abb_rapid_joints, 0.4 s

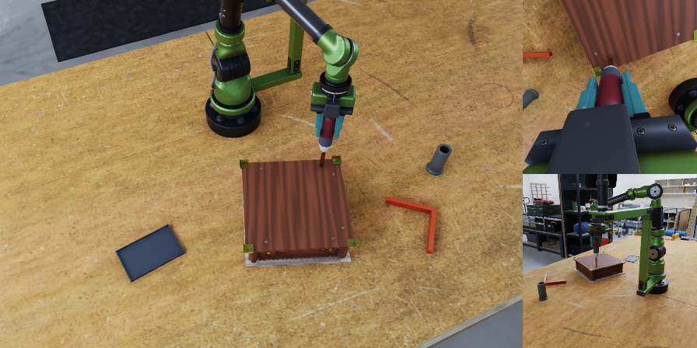R joints 0 1 23 109 -28 78 35, 330 117 232, 11 -6 -99, -52 -85 -1, 33. Camera 943 -341 1097, -53 24 -81, 41 91 1
MoveAbsJ [0.0,0.6,23.0,108.9,-28.3,78.3,34.7], vmax, fine, tool0;
g_MoveTo 33.4;

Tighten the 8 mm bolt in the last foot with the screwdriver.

MoveAbsJ [-0.8,4.9,23.5,104.3,-32.0,84.0,33.9], vmax, fine, tool0;
g_MoveTo 22.9;
